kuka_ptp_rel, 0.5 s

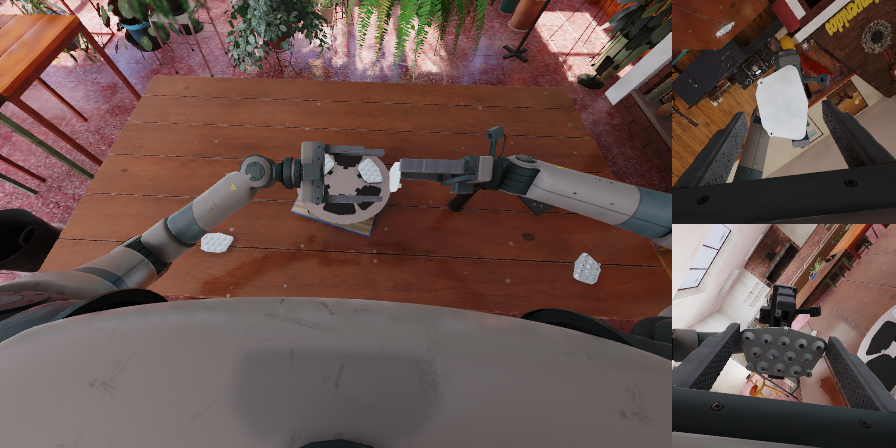R joints 51 65 -81 115 -5 40 -56, 459 -121 284, 1 100 0, 50 0 -87, 102. L joints 25 32 -46 121 -77 37 -85, 444 -74 277, 1 -100 -1, 86 1 50, 88. Torso joints 766. Base. Camera 116 2 709, 43 2 -90, 5 -100 0

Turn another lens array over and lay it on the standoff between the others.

R: GRIP(91.9)
L: PTP_REL {A1 1.30, A2 -1.37, A3 -1.90, A4 -0.23, A5 -3.23, A6 -0.94, A7 2.86}
